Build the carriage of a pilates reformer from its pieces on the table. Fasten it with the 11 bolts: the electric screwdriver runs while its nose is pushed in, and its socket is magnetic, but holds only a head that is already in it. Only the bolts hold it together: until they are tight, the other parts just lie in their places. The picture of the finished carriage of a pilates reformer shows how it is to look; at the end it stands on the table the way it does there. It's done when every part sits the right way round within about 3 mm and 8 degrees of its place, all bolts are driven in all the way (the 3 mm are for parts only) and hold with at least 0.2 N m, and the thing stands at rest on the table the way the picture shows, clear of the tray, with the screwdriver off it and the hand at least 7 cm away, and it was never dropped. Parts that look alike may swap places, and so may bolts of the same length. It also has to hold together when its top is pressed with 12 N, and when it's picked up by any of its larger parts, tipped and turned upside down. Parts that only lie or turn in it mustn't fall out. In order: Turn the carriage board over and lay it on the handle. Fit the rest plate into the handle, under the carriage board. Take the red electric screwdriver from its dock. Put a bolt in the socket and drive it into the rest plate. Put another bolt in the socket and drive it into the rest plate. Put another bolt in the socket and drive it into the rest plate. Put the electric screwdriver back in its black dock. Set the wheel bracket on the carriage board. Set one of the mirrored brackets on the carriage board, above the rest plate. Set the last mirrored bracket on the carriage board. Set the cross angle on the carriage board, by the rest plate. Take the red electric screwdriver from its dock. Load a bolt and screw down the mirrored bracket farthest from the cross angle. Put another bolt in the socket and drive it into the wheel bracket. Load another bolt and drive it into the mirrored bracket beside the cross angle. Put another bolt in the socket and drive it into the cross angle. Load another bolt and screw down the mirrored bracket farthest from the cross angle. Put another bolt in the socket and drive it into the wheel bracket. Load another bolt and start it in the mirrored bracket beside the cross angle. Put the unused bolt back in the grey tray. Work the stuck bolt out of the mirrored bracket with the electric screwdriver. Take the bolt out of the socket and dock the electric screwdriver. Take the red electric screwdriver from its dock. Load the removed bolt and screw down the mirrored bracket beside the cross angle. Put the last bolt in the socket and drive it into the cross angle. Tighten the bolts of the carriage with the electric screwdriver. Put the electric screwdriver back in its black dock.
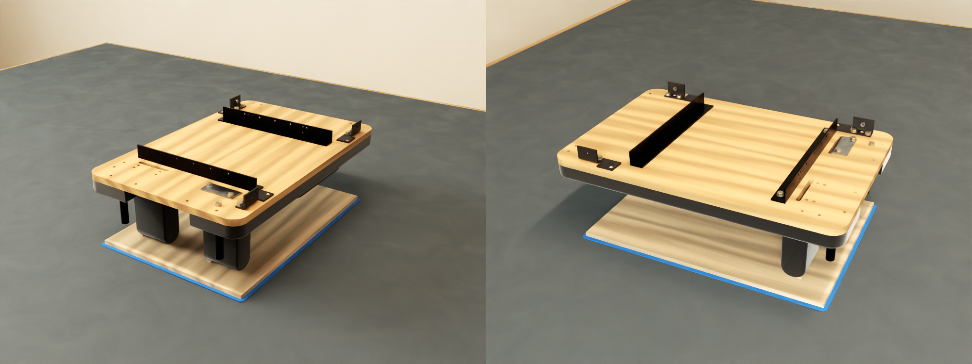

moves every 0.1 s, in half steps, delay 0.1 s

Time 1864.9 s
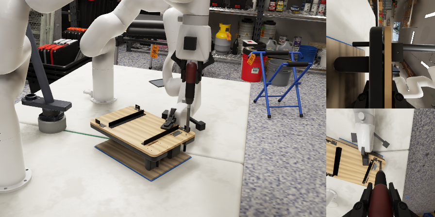C524 R525583496500599489595496468033e427519459 L508632500461501408499400499024e490538587

R501502503
hold
hold
hold
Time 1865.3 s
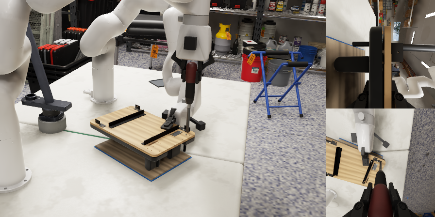C524 R525583496500599489595496468033e428519459 L508632500461501408499400499024e490538587

R497502501500488500500
R496502500500474500500
R496500500502466501500
R497500498504464500500
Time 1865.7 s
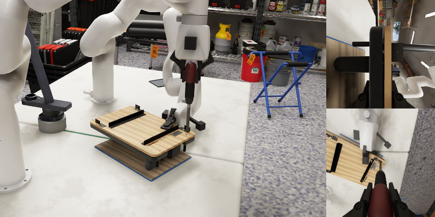C524 R524583496502599489599496486033e426518459 L508632500461501408500400499024e490538587

R494502499502462501500
R493500501502462501500
R492500498502462501500
R493498496502462501500
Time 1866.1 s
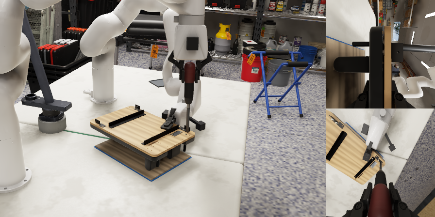C524 R523583496505599489599496511033e423517458 L508632500461501408500400499024e490538587

R495498497503464502500
R496498495502464501500
R495500497501462503500
R494500494503462502500
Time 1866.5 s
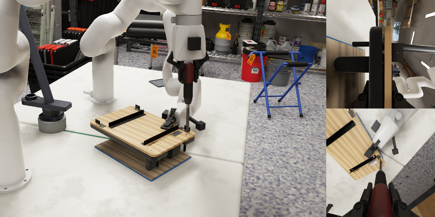C524 R523583496508599491592496538034e420516457 L508632500461501408499400499024e490538587

R495500493503464502500
R496500495502464501500
R494502494501462503500
R494502494501462503500
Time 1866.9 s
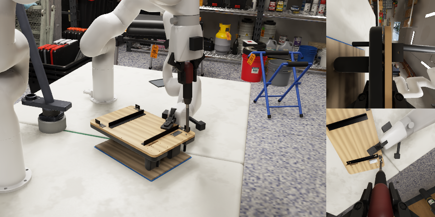C524 R522583495510599494579496561033e418515457 L508632500461501408500400499024e490538587

R496502491501464503500
R495500493501464503500
R496502491502464504500
R496500491501464503500
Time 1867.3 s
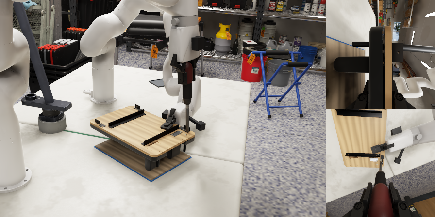C524 R522583495511599497559496580033e416514456 L508632500461501408500400499024e490538587

R495502493501462503500
R496502491501462503500
R498502487502462504500
R500502488501464503500
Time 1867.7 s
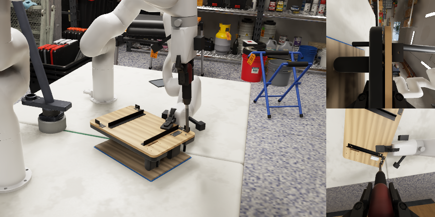C524 R521582494511599500534496594033e414514456 L508632500461501408499400499024e490538587

R499502490501464503500
R498502487502464504500
R500502488502464504500
R499502490501464503500
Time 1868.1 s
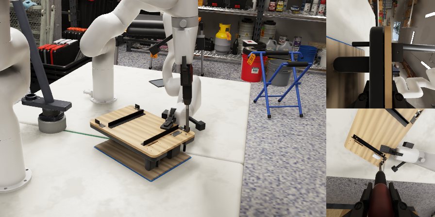C524 R521582493511599502508497600034e414514455 L508632499461501408499400499024e490538587

R500504491502474504500
hold
R499504493
hold
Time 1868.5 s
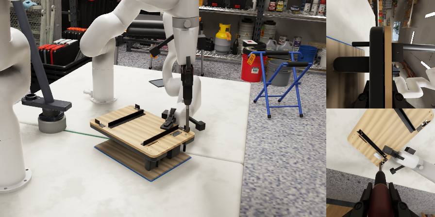C524 R521582493511599503495498600033e414514455 L508632499461501408500400499024e490538587

hold
hold
hold
hold
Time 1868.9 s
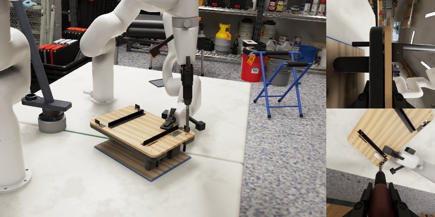C524 R521582493511599503496498600033e414514455 L508632499461501408500400499024e490538587

hold
hold
hold
hold
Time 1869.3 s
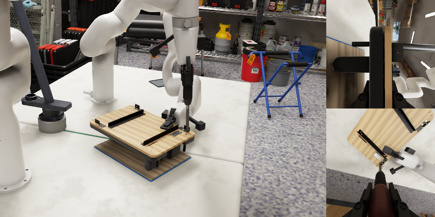C524 R521582493511599503496498600033e414514455 L508632500461501408500400499024e490538587

hold
hold
hold
hold
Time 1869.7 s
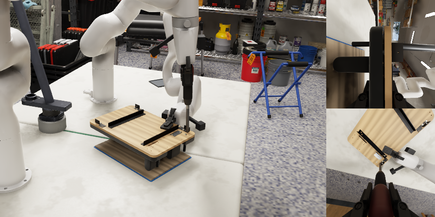C524 R521582493511599502496498600033e414514455 L508632500461501408500400499024e490538587

hold
hold
hold
hold
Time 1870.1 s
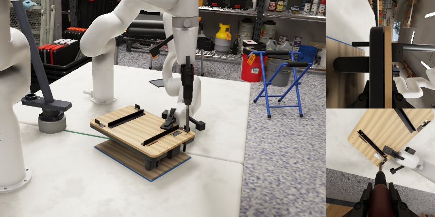C524 R521582493511599503496498600034e414514455 L508632499461501408500400499024e490538587

hold
hold
hold
hold
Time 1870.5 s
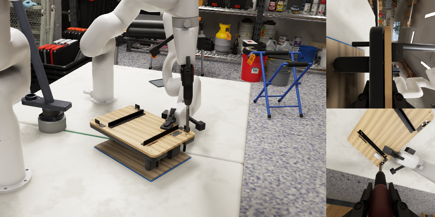C524 R521582493511599503496498600033e414514455 L508632500461501408500400499024e490538587

hold
hold
hold
hold
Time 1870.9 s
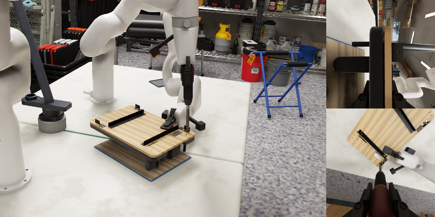C524 R521582493511599503496498600034e414514455 L508632500461501408500400499024e490538587

hold
hold
hold
hold
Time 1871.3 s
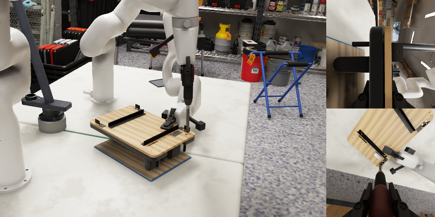C524 R521582493511599503496498600033e414514455 L508632500461501408500400499024e490538587

hold
hold
hold
hold
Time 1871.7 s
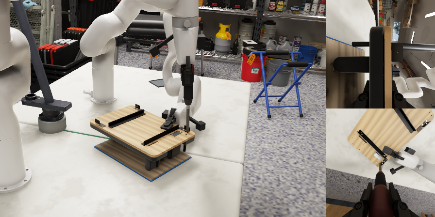C524 R521582493511599503495498600034e414514455 L508632500461501408499400499024e490538587

hold
hold
hold
hold
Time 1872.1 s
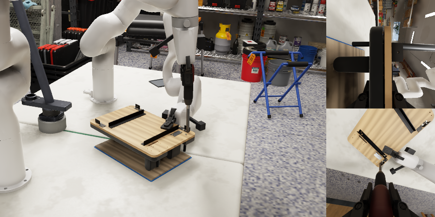C524 R521582493511599503496498600034e414514455 L508632500461501408500400499024e490538587

hold
hold
hold
R499504493
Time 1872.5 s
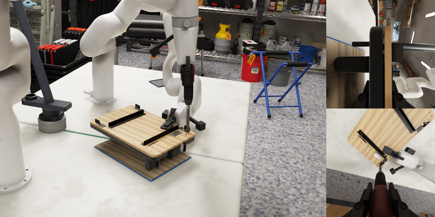C524 R521582493511599503496498600033e414514455 L508632500461501408500400499024e490538587

R501504498499502506500
R503504502497502510500
R504502505496502511500
R505504503497502510514
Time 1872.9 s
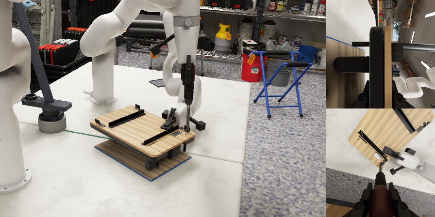C524 R522582495507600500496501600033e417515456 L508632500461501408499400499024e490538587

R502504501499502506508
hold
R500504496501502503500
hold
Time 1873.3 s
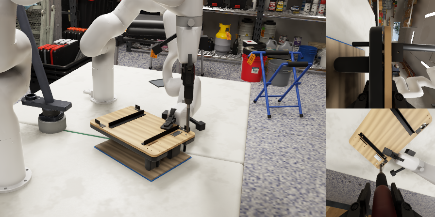C524 R522583495505600499496502600042e419515456 L508632500461501408499400499024e490538587

hold
R503500499500516500500
R504504500503558499500
R507506499505594499500
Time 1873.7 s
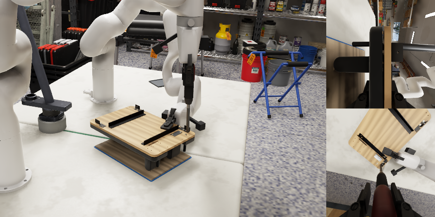C524 R523583495505600499523500597042e420516456 L508632500461501408499400499024e490538587

R508508498505608499500
R507506495505610499500
R504504498505610499500
R500502500505608499500
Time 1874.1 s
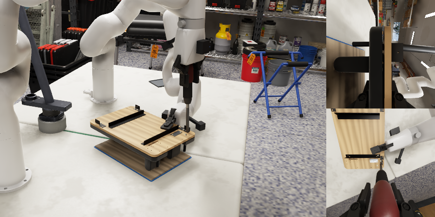C524 R524584493505600498581497558041e421516456 L508632500461501408500400499024e490538587

R497500505505606499500
R500498500504610498500
R502498501504610498500
R501500503505610499500
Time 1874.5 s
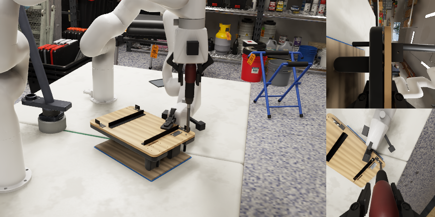C524 R524584494505600498596495474041e421516457 L508632500461501408499400499024e490538587

R500502500505610499500
R500500500505610499500
R500500500505606499500
R500498500504610498500
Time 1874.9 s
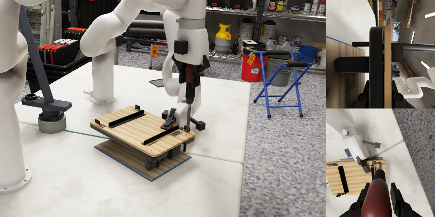C524 R523584494504600498556496417042e421516458 L508632500461501408499400499024e490538587

R501498498504608498500
R501500498504610498500
R503502495505610499500
R502502497505610499500
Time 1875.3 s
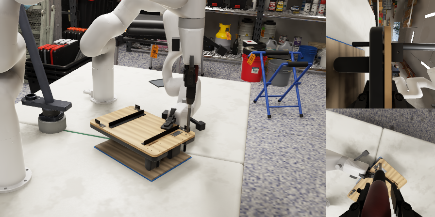C524 R522584495504600499471500404042e420516458 L508632500462501408499400499024e490538587

R501502494505612499500
R499502497504608498500
R498502499504610498500
R498502503504594500460
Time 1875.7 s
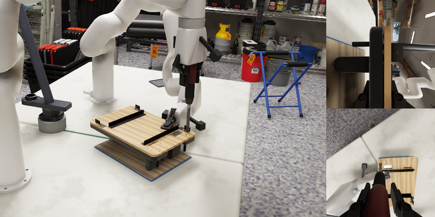C524 R522584495505600498416503445042e420516459 L508632500461501408499400499024e490538587

R499502502502552501460
R499502502500516500460
R499500502500502500461
R498502499
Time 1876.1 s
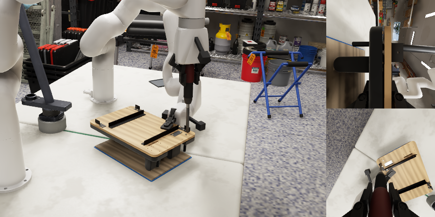C524 R523584495504600498406504467034e420516459 L508632500461501408499400499024e490538587

R497502501
hold
hold
hold
